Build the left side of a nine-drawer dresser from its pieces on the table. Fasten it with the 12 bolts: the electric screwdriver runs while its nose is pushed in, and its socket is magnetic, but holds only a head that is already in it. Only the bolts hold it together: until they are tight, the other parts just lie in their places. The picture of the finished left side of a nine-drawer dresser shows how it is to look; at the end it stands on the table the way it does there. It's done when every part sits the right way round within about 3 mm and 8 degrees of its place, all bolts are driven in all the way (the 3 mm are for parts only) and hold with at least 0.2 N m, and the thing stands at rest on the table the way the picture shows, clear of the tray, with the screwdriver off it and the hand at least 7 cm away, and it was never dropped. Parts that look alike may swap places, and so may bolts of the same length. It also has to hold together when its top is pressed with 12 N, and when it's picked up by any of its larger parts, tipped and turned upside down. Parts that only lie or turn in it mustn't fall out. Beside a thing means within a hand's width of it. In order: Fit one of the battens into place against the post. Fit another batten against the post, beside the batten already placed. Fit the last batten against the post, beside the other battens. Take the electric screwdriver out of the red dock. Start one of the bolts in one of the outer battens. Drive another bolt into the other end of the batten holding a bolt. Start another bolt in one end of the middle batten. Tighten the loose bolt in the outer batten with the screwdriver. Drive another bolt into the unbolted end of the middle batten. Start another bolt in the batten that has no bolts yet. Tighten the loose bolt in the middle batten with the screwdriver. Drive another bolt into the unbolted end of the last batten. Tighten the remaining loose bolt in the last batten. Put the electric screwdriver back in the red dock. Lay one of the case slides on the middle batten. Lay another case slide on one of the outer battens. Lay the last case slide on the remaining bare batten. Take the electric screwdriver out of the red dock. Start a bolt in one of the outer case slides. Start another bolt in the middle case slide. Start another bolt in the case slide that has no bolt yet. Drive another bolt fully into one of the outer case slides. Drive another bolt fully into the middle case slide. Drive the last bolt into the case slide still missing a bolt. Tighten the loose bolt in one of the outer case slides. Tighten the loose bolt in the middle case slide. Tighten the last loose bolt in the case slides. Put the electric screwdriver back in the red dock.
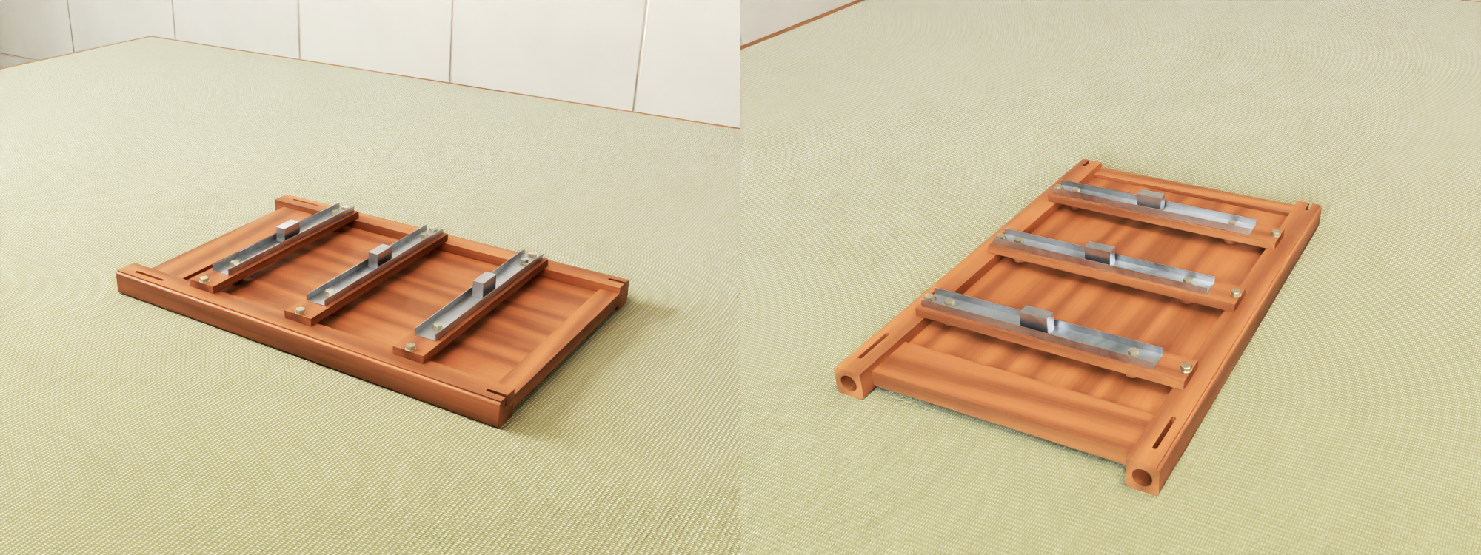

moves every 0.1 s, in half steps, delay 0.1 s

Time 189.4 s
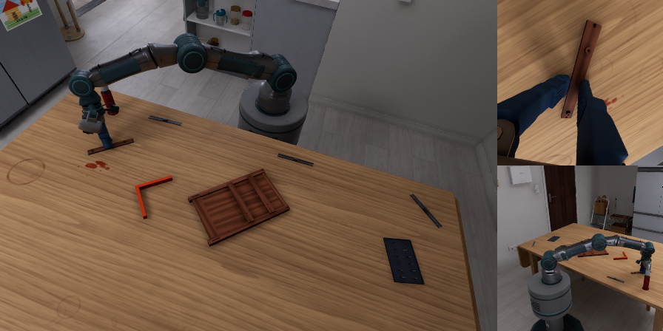C552 R379721434512596475544472414019e459643485

hold
R504502499
hold
R505502497
R506502496
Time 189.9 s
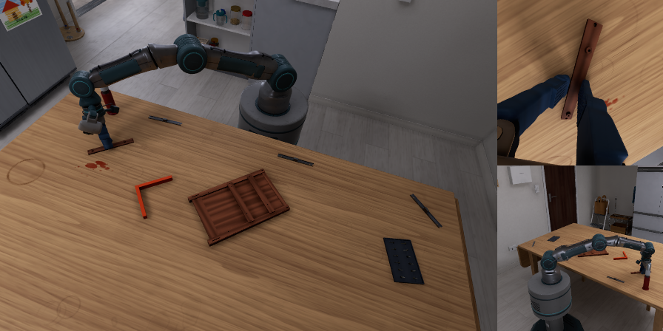C552 R379722434512596475544472414019e459644484

R506502496
R508502496502500501500
R508502496504500501500
R506502496507500504500
R504500499511500506500
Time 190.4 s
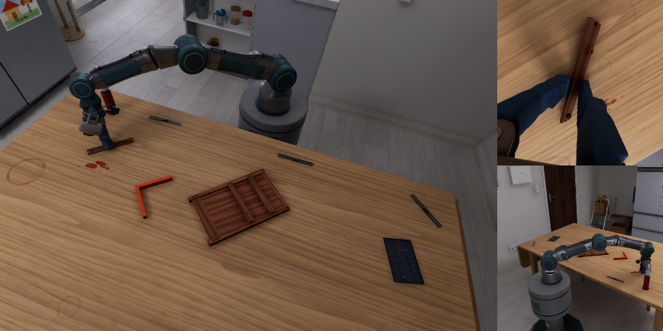C552 R380722433512596477544474414019e459643483

R504496499514500507500
R503496499517500511494
R503498499519500512500
R502498501518500510500
R504498502516500507500
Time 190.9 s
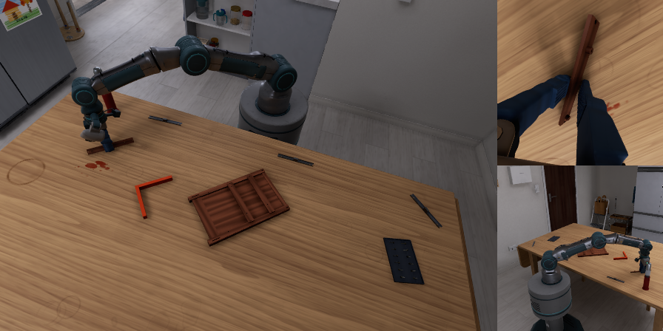C552 R380723432505599490545489412012e462641479

R501498503513500506500
R502496501508500506500
hold
hold
R504498502500500500487
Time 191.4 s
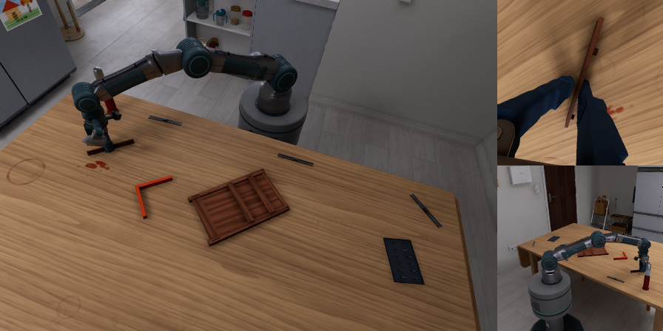C552 R380723432500600500546500411013e464641475

R504498502
hold
hold
hold
hold
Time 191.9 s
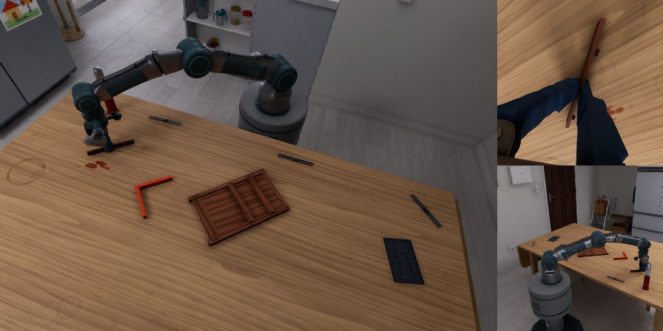C552 R380724432500600500546500411004e464641475

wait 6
R503496504
R503492504
R504482502
R502468501
R504454500
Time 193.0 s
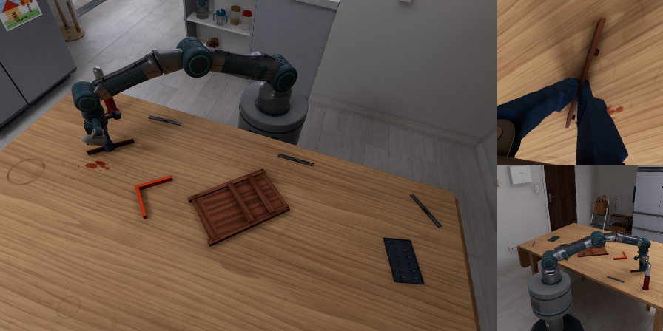C552 R380722432500600500546500411004e464641476

R510438498498502499500
R523432490499508497500
R545442478500516496500
R567464465501524494500
R586480456501532492500
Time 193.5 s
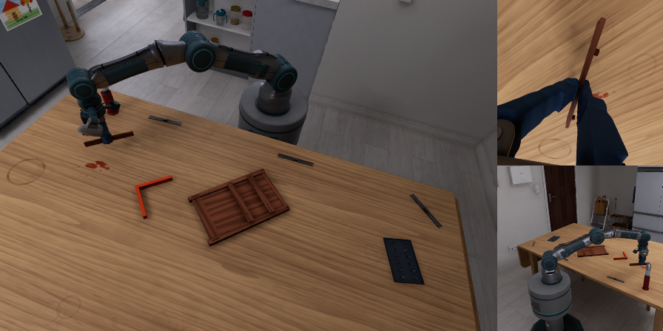C552 R385708430501600499540499408004e468634475

R596492452503536492500
R598498449502538492500
R597498448504538491500
R597496447503538490500
R596496447505538490500
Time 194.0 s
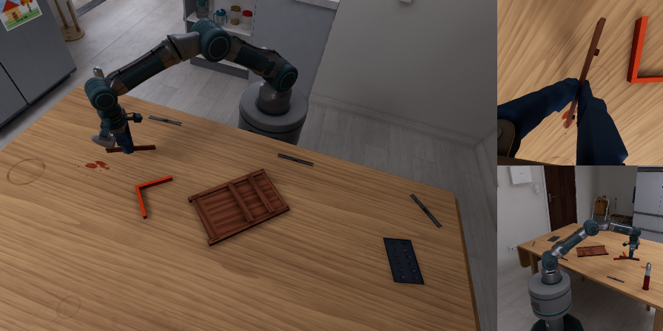C552 R409706416508600501507500400004e480621470

R596496448506538492500
R599498450507538492500
R600498449509538491500
R600496450511538492500
R600498448511538493500
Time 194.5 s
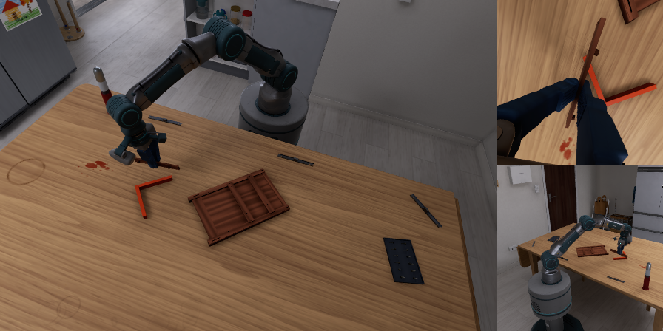C552 R435706402516599503472508404004e491615464

R599496448511538494500
R597496447513536495500
R597498448513536496500
R598500446514538497500
R598498445516538495500
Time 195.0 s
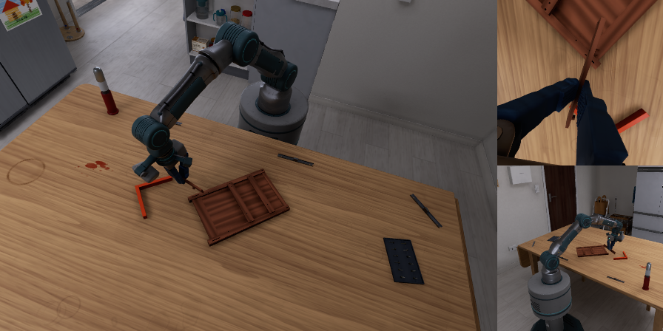C552 R461706387522597509441520422004e501615455

R595498448516536495500
R588502453516534497500
R581510458514530501500
R565522468511524500500
R540534479506514500500
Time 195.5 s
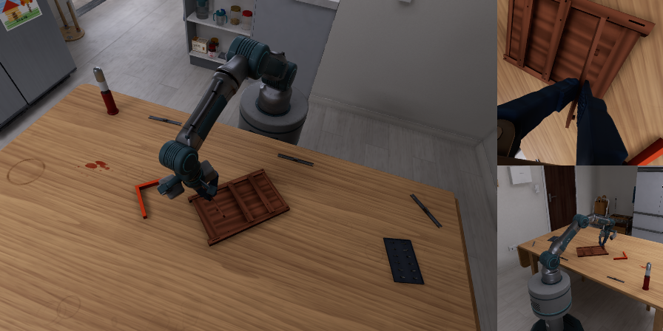C552 R486708374528595515420531449004e510620445

R517540488501508498500
R508532496
R503520502500500500500
R500506503
hold
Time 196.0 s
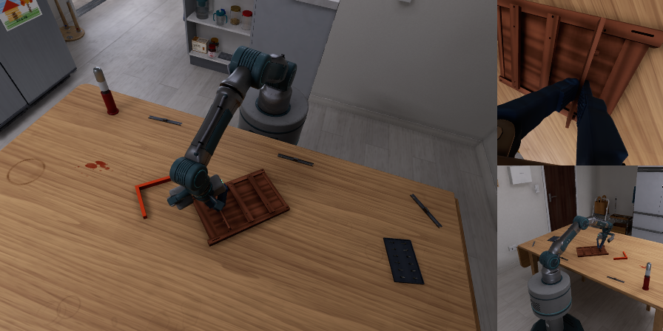C552 R491716370529594516417533456004e511624441

hold
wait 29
R502498501
R502502501501500498500
R503508502
R503508502500500497500
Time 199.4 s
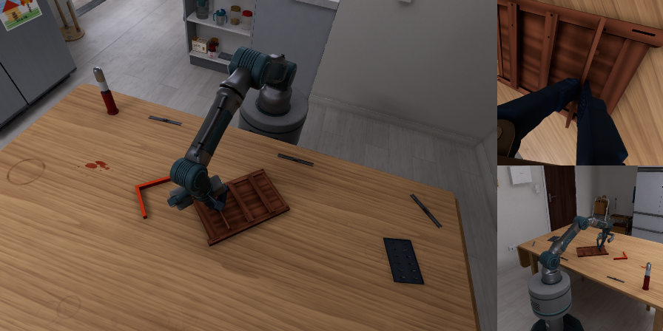C552 R491717370529594517417534456004e511625441

R503504500
R502502501
R500502503500500500514
R500500503500500500506
hold
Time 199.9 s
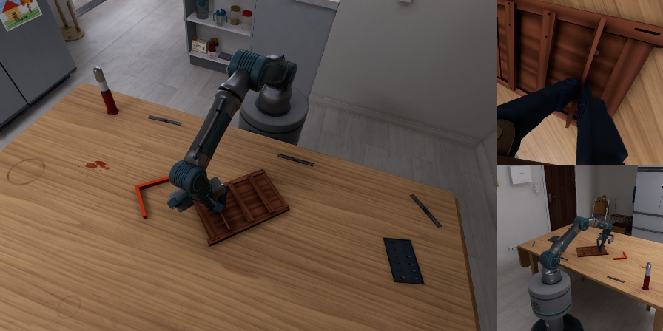C552 R492719370531594517417535456007e510626441

hold
hold
R498498499
R496498499
R493500497
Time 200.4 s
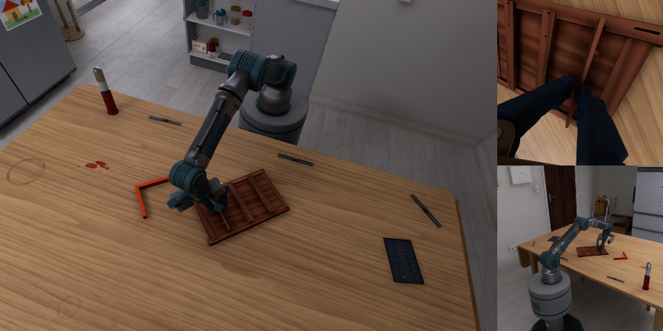C552 R491719370531594517417535456012e510626440

R491500495
R488500496
R488498496
R493494497
R497490497497500503524
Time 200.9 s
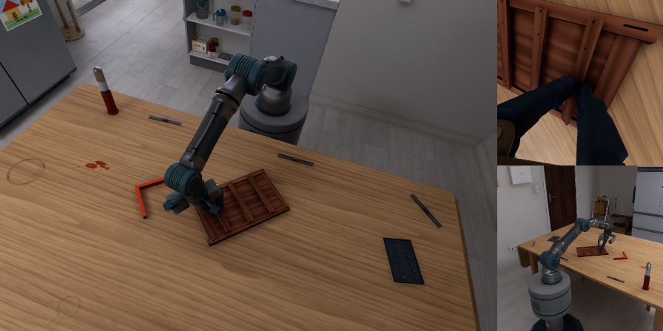C552 R488720369531594517417535456012e509629439

R500484490495500509500
R503480480492500517500
R508480471487500523500
R510480467484500528500
R508484471487500522500
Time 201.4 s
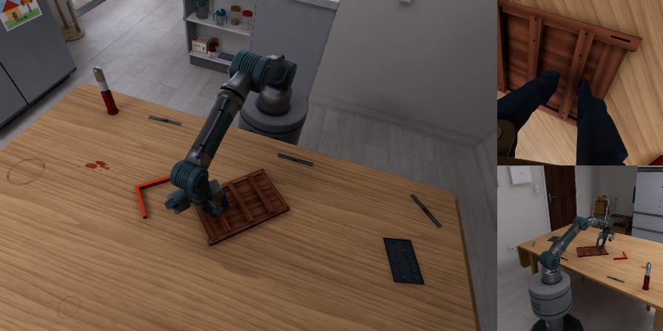C552 R488716364520597511414523454036e513625440

R506488480490500515500
R501494491495500508500
hold
hold
hold
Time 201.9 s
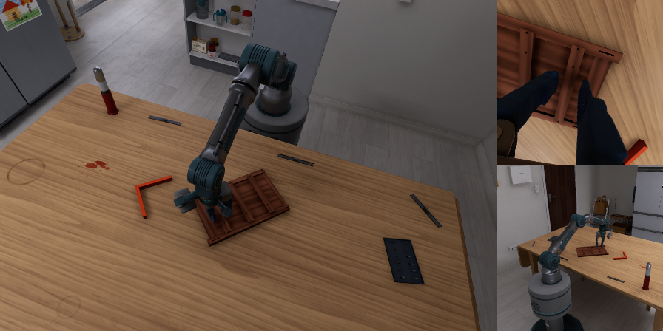C552 R489714359508600504412509453036e517621441

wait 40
R502496501
R502490501
R501484503500500500534
R495472513499500497500
R487462525498502492500
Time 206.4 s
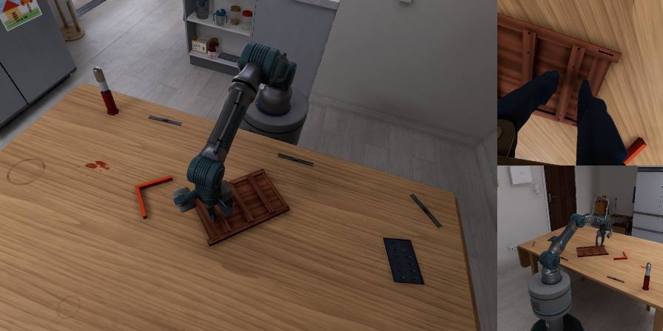C552 R489712360508600504412509453036e518620442

R474460543496504484500
R461466561495504478500
R450476575492506471500
R446484584489508468500
R444492587487508468500
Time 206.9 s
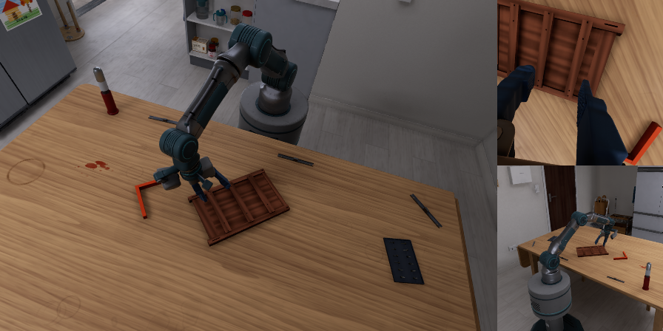C552 R479704374527596498413523456070e510612452

R445492586484510469500
R446490584480512471500
R445488581478514475500
R444488583476516477500
R442490585473516479500
